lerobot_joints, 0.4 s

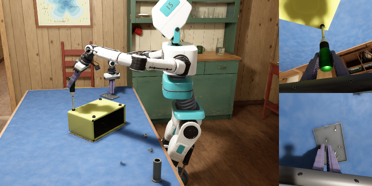R joints 61 51 -67 69 71 -83 77, 536 -423 41, 3 -4 -100, 88 48 0, 8. L joints 103 36 -95 67 86 -67 23, 710 251 313, 54 -8 -84, 16 99 1, 38. Torso joints 367. Base. Camera 288 1880 829, 0 -95 -33, -100 -1 1
{"right_j1.pos": 61.4, "right_j2.pos": 51.1, "right_j3.pos": -67.1, "right_j4.pos": 68.9, "right_j5.pos": 70.9, "right_j6.pos": -82.9, "right_j7.pos": 76.8, "right_grip.pos": 6, "left_j1.pos": 103.4, "left_j2.pos": 36.0, "left_j3.pos": -95.1, "left_j4.pos": 66.7, "left_j5.pos": 86.0, "left_j6.pos": -66.5, "left_j7.pos": 23.3, "left_grip.pos": 29, "t1.pos": 366.8, "forward.pos": 0.0, "left.pos": 0.0, "turn_left.pos": 0.0}

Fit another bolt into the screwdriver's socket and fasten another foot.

{"right_j1.pos": 61.4, "right_j2.pos": 51.0, "right_j3.pos": -67.1, "right_j4.pos": 68.6, "right_j5.pos": 70.9, "right_j6.pos": -83.0, "right_j7.pos": 76.7, "right_grip.pos": 7, "left_j1.pos": 102.5, "left_j2.pos": 36.5, "left_j3.pos": -95.1, "left_j4.pos": 67.1, "left_j5.pos": 85.9, "left_j6.pos": -65.8, "left_j7.pos": 23.5, "left_grip.pos": 0, "t1.pos": 366.6, "forward.pos": -0.1, "left.pos": 0.1, "turn_left.pos": 0.0}
